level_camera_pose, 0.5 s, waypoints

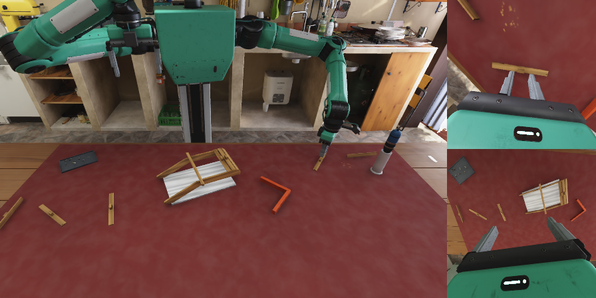R -254 237 709, 0 100 0, 97 0 25, 110. L 456 643 845, 0 100 0, -58 0 -81, 32. Base. Camera 700, 0 60 80, 100 -1 0
R437559427500600500597500525110 L614661461500600500442500419032 B500500500

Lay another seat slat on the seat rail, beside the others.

L614667462500600500443500418032
